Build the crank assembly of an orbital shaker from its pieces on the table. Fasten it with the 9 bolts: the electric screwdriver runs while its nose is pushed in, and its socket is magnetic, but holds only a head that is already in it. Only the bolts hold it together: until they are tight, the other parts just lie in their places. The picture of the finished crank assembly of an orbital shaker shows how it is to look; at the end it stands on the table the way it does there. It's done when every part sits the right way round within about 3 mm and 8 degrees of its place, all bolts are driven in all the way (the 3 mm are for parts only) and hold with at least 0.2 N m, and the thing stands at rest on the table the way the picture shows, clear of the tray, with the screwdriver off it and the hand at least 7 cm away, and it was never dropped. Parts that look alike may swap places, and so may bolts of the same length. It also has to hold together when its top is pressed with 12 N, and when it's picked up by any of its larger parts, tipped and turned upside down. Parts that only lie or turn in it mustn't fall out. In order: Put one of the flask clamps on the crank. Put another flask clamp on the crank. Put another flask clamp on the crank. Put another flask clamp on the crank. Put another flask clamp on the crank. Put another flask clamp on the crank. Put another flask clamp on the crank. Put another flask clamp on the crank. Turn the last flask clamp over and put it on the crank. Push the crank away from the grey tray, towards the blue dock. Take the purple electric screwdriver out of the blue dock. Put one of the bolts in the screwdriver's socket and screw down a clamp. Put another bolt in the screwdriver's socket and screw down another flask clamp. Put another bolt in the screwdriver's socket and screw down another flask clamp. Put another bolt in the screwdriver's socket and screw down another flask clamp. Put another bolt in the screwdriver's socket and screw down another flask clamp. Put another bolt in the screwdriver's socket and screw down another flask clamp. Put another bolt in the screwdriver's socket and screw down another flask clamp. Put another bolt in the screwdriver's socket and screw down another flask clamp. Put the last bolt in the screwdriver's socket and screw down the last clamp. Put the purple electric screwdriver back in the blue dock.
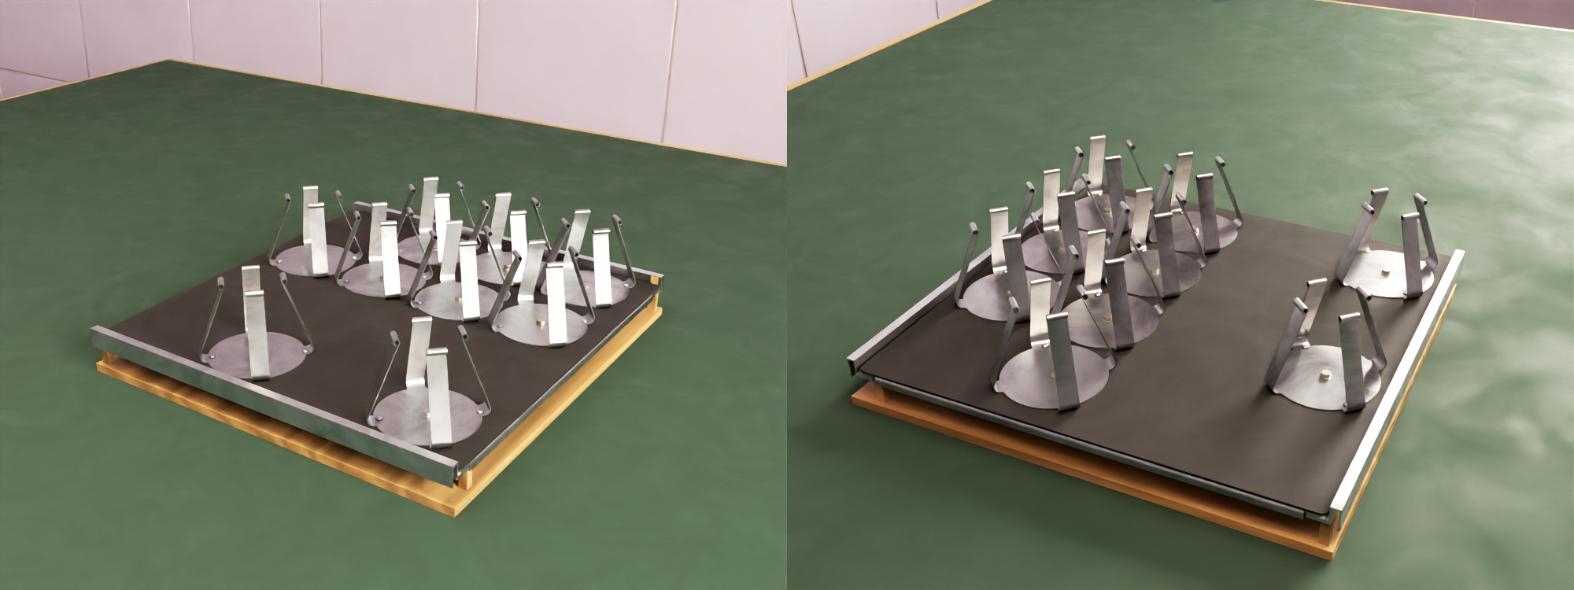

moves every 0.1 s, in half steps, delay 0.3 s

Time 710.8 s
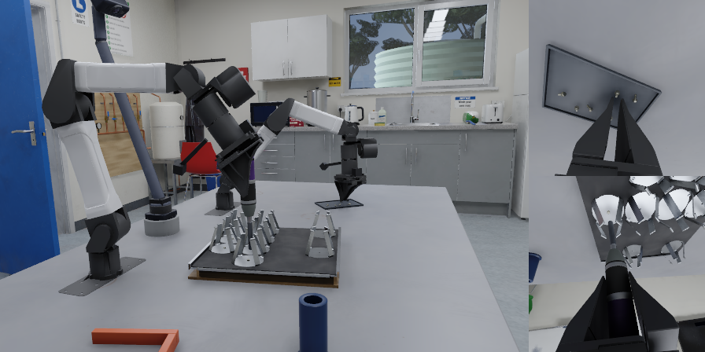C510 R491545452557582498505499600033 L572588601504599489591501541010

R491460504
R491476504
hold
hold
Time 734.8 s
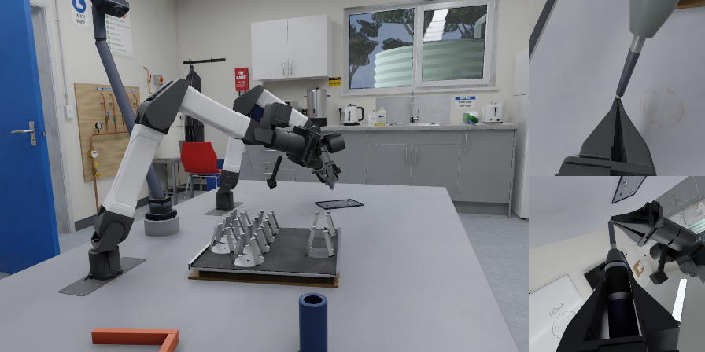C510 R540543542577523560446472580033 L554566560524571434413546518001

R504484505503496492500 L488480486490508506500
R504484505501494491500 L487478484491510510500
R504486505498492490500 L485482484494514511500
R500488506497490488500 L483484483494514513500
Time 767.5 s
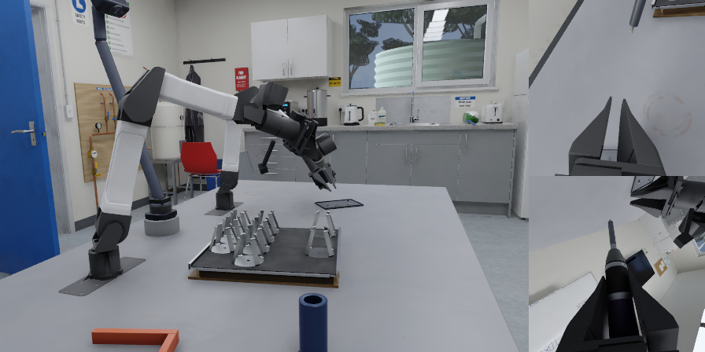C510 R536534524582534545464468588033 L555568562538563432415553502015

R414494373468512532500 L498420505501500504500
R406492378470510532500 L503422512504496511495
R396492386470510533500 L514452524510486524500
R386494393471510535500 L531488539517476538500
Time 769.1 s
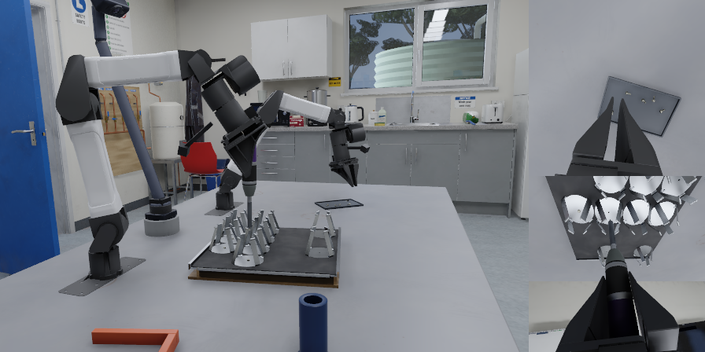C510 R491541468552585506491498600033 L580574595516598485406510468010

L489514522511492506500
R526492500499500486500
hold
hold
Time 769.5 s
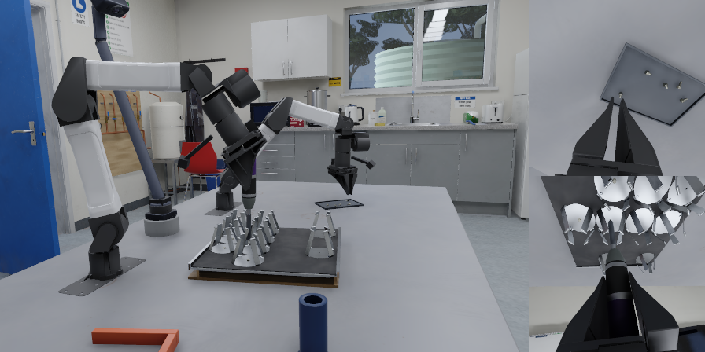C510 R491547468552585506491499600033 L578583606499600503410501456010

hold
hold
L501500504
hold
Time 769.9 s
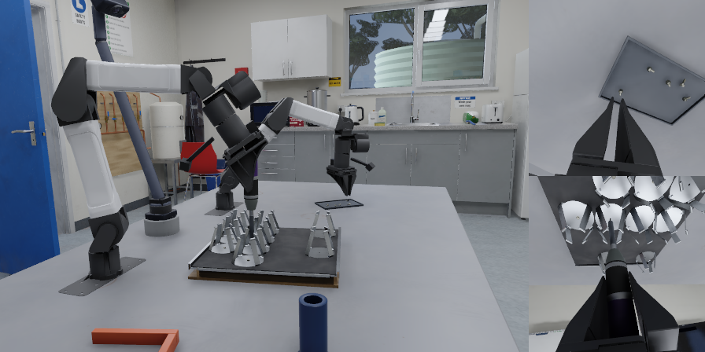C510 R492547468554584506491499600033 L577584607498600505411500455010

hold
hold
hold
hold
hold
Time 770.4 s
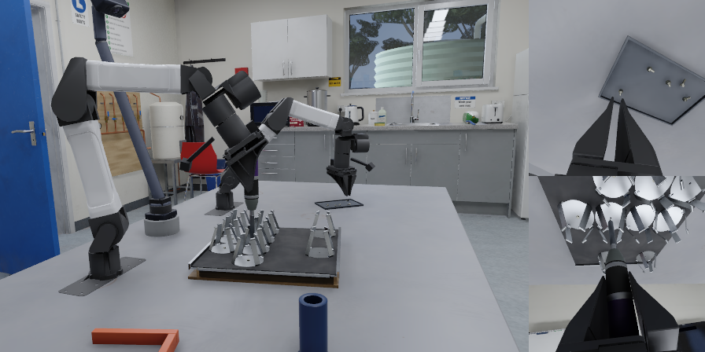C510 R492547468554584506491499600033 L577584607498600505411500455010

hold
hold
hold
hold
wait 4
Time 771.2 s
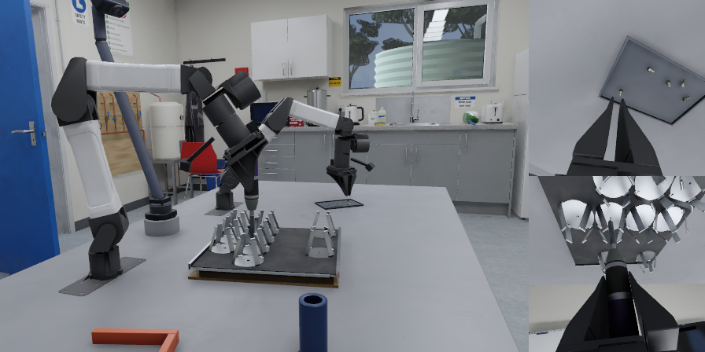C510 R492547468554584506491499600033 L577584607498600505411500455010

hold
hold
hold
hold
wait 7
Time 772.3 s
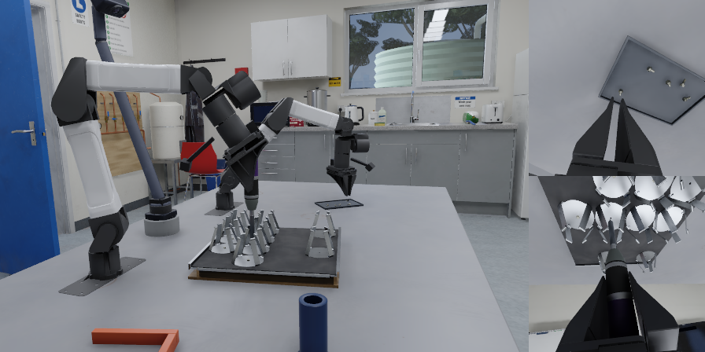C510 R492547468554584506491499600033 L577584607498600505411500455010

hold
hold
hold
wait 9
R517490500
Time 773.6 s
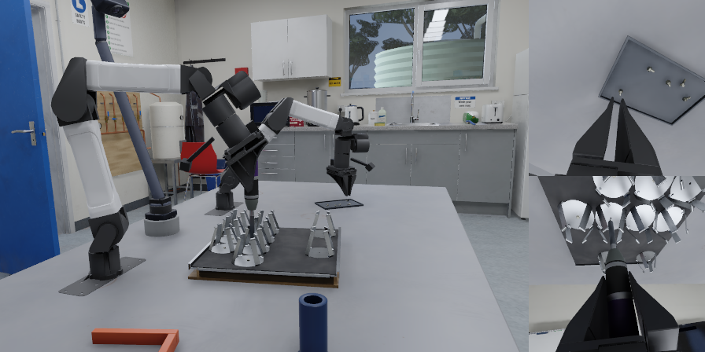C510 R492547468554584506491499600033 L577584607498600505411500455010

R520492501
R524496501
R526500500
R529502501
R526504500
R524504501
hold
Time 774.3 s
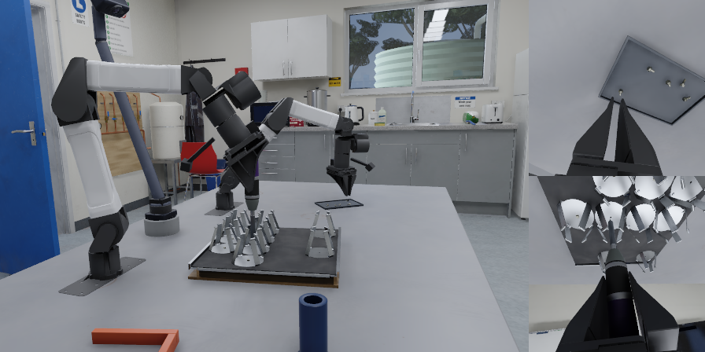C510 R493548468554584506491499600033 L577584607498600505411500455010

hold
hold
hold
hold
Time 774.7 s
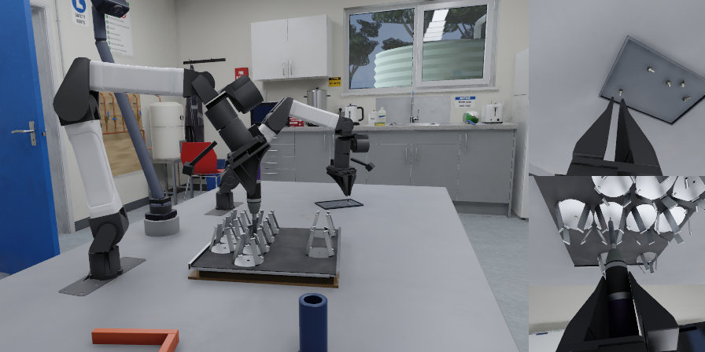C510 R493550468554584506491499600033 L577584607498600505411500455010

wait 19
R516494502
R516496502
R516500502
R517500500
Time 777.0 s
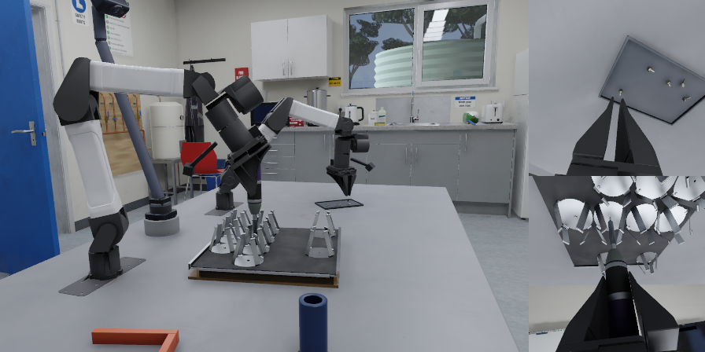C510 R494550469555584506491499600033 L577584607498600505411500455010

R518500497
hold
hold
hold
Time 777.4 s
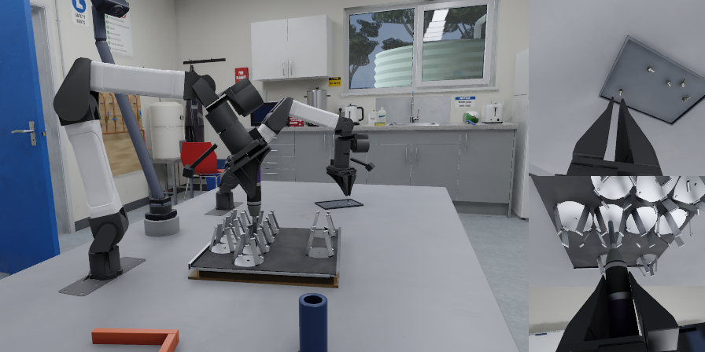C510 R493551469554584506490499600033 L577584607498600505411500455010

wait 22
R517490500
R517492500501500491500
R513494501
R508500499499500496500
R499506498498500501500
R492512497498500505500
R485516495499500507500
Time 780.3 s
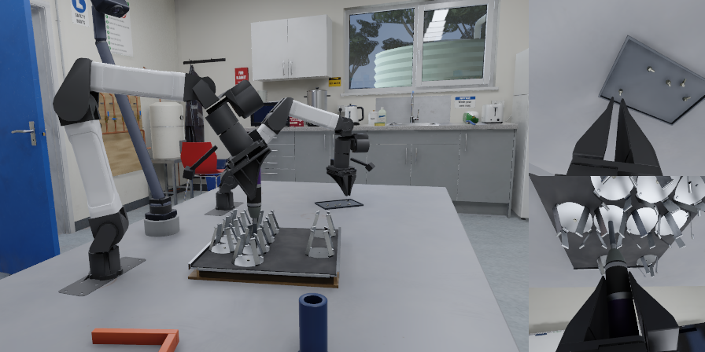C510 R493552468554584506491499600033 L577584607498600505411500455010

R483518496497500510500
R479518496498500512500
R480518497
hold
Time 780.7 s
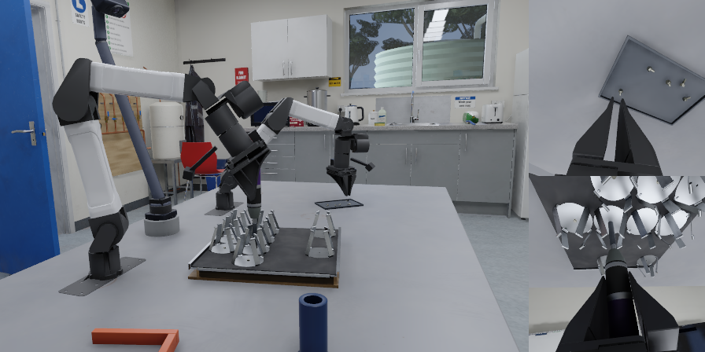C510 R493553468554584506491499600033 L577584607498600505411500455010

hold
hold
R479516496
hold
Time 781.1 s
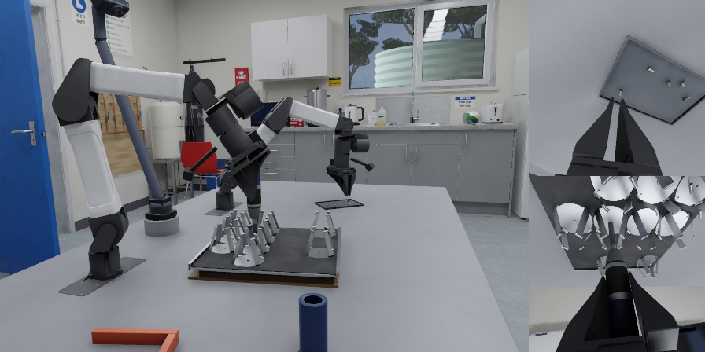C510 R493553468554584506491499600033 L577584607498600505411500455010

hold
hold
hold
R481516495
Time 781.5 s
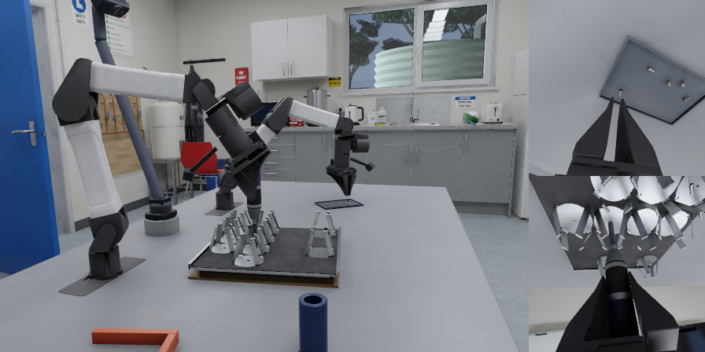C510 R493553468554584506491499600033 L577584607498600505411500455010

hold
hold
hold
hold
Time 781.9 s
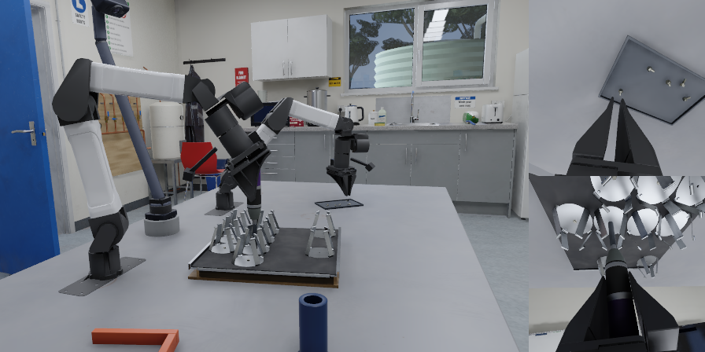C510 R493553468554584506491499600033 L577584607498600505411500455010

hold
R481516495
hold
hold
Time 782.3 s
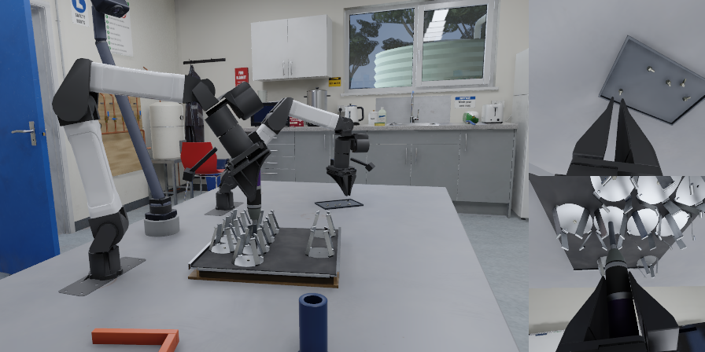C510 R493553468554584506491499600033 L577584607498600505411500455010

R481516497
hold
hold
hold
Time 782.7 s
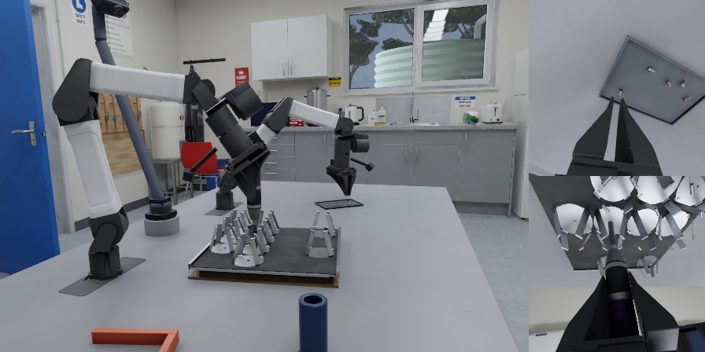C510 R493553468554584506491499600033 L577584607498600505411500455010

hold
R481516497
hold
hold
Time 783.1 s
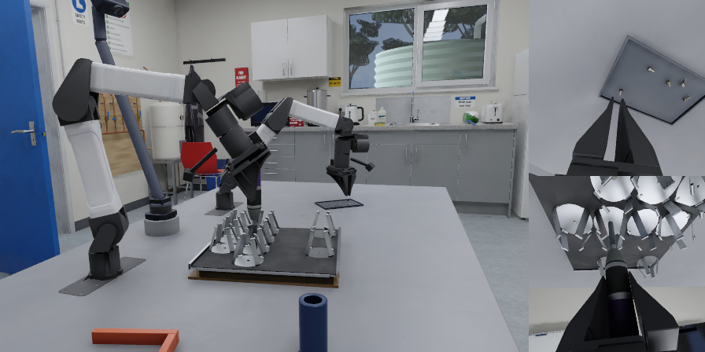C510 R493554468554584506491499600033 L577584607498600505411500455010

hold
hold
hold
hold
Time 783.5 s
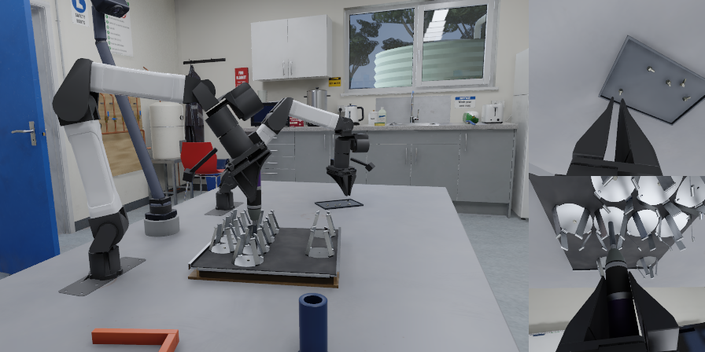C510 R493554468554584506489499599033 L577584607498600505411500455010

hold
R481518497
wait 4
R481514495
hold
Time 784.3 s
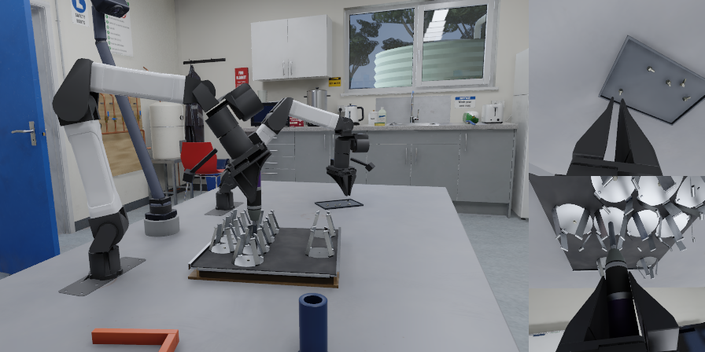C510 R493554469554584506490499599033 L577584607498600505411500455010

hold
hold
hold
hold
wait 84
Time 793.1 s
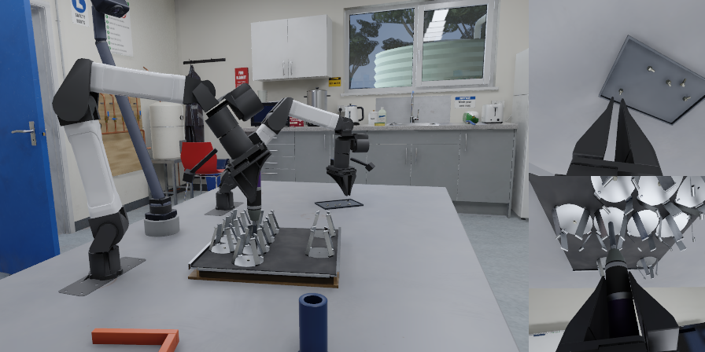C510 R493554469554584506490499599033 L577584607498600505411500455010

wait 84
R483512496497502510500 L501500502500496500500
R490506497498502505500 L496500495496490501500
R499498496498502501500 L495502493494484502500
R509490494499502496500 L498506494494482502500
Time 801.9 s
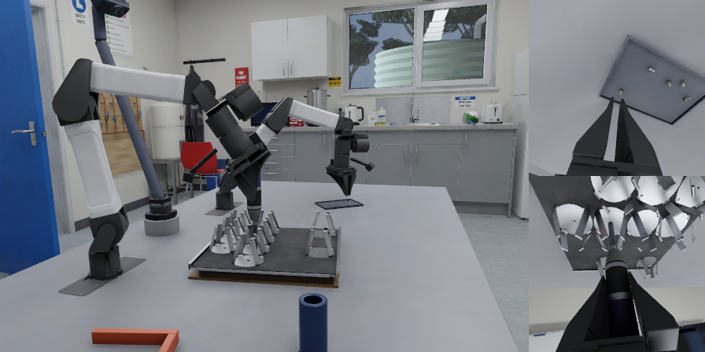C510 R493554469554584506490499599033 L577584607498600505411500455010

R516484496499504492500 L501508497496484500500
R523480497498502490500 L501510497
R523478497499502487500 L501510497497492497500
R518476497498504490500
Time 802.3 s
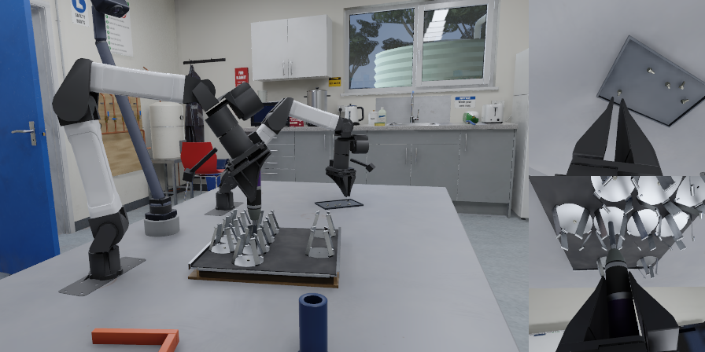C510 R493553468554584506490499599033 L576584606497600503413499450010

R514472497501502491500 L508498499
R508460499501502493500
R504452500504500494500
R499444503
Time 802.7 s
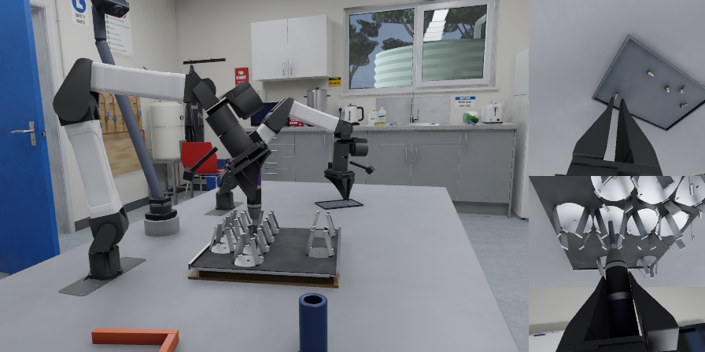C510 R494552468554584506490499599033 L575586606496600502415497448010

R497438503
R497432503
R499432503
R496440501
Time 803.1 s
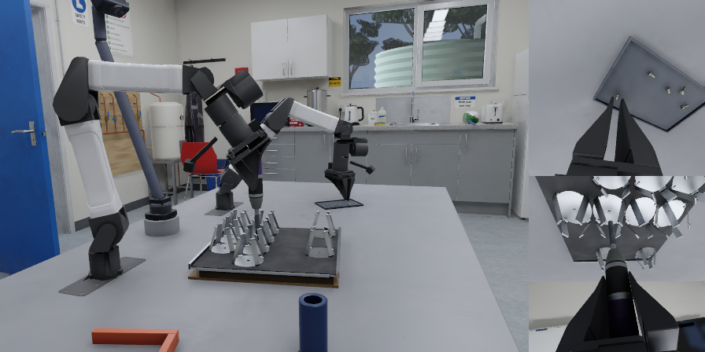C510 R495545468557582506490499600033 L576586606496600502415498448010

R493454503
hold
R493488503
hold
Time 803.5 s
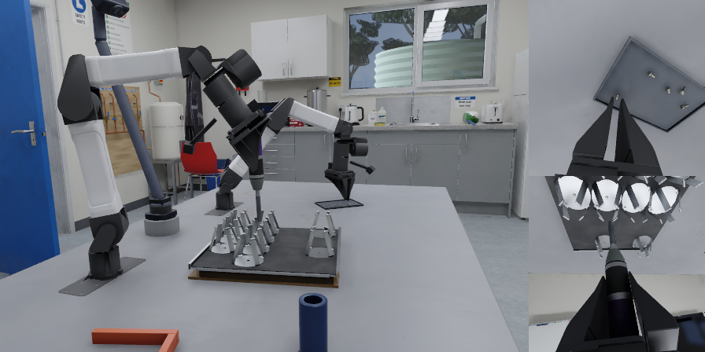C510 R495535468558581507490499600033 L576586606496600502415498448010

hold
hold
hold
hold
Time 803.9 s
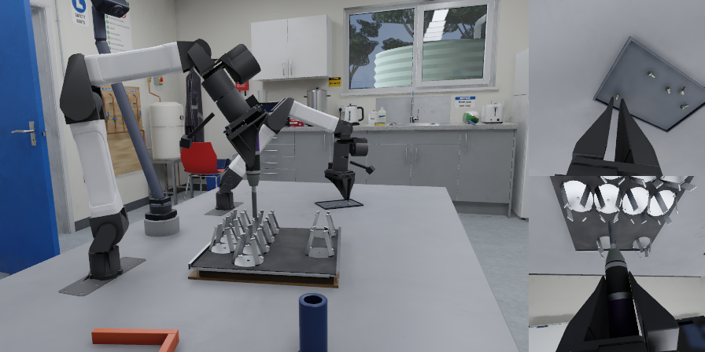C510 R493534468556583507490499599033 L576586606496600502415498447010

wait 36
L504496500
L502500506
L501504508
hold
L501500504
hold
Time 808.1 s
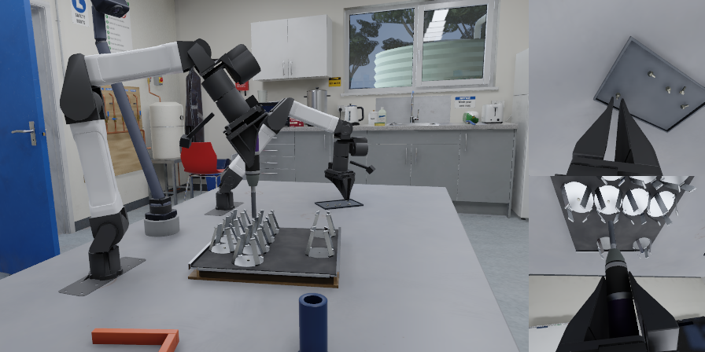C510 R493534468555583507490499599033 L576586606497600502415498447010

hold
hold
hold
hold
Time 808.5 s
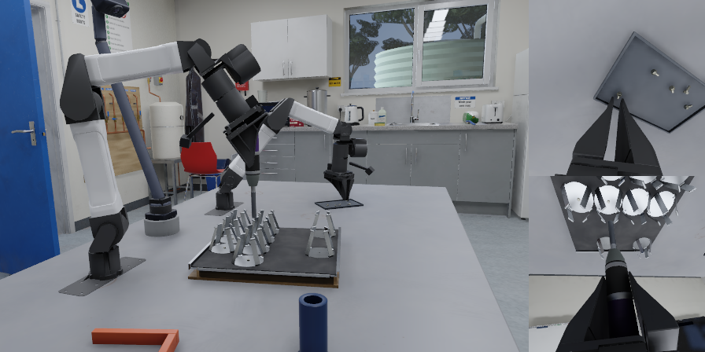C510 R493534468555583507490499599033 L575587607496600502415498447010

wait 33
L505496496
L506496493
L504498494
L502500499
L502502499
L502504499
hold
hold
hold
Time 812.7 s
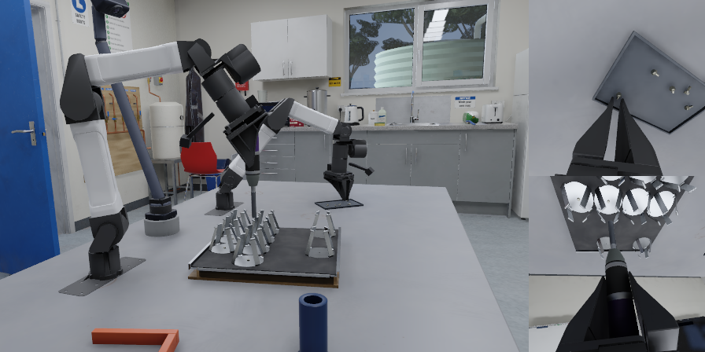C510 R493534468555583507490499599033 L575588607496600502415498447010

L506496498
hold
L506496498499500498490
hold
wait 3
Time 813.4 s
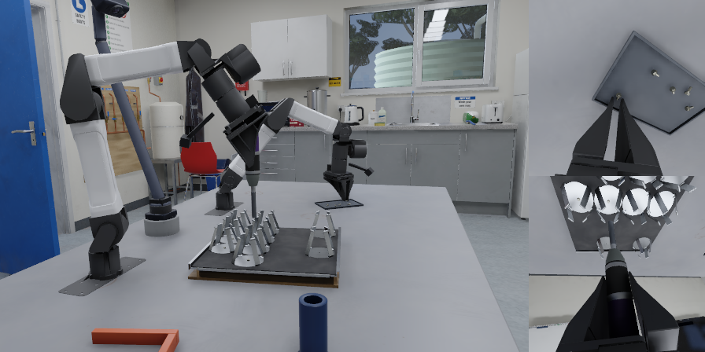C510 R493534468555583507490499599033 L575588607496600502415498447010

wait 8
L502498499
hold
hold
hold
hold
hold
hold
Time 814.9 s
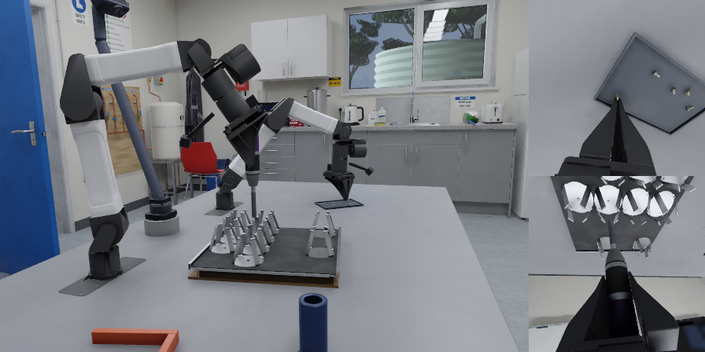C510 R493534468555583507490499599033 L576588607497600502415498447001

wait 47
R511494506
R524496516506498493500
R541498531508496488500 L501498497
R570496552513492480500 L501494497
R602492571515488468500 L499488498
R626490589520486459500 L499478503502500499500
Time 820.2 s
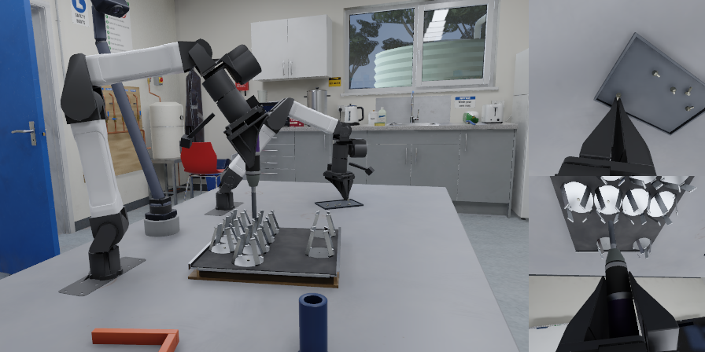C510 R493534469555583507490499599033 L576588607497600502415499447001

R640488603524484454500 L496470501
R643486615527484450500 L497460486497508497500
R639482625530482447500 L494456464487516494500
R634476636532480446500 L487460430473534487500
